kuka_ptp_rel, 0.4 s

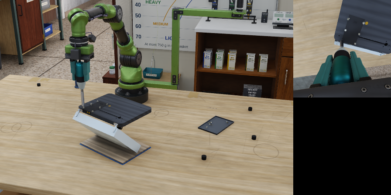R joints 8 30 5 56 -37 109 -39, 502 -40 298, 7 0 -100, -1 100 0, 36. Camera 1824 575 840, -88 -24 -40, -26 97 -1

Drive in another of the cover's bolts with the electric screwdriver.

PTP_REL {A1 0.19, A2 -0.39, A3 0.14, A4 1.78, A5 0.91, A6 -1.93, A7 0.95}
GRIP(26.1)
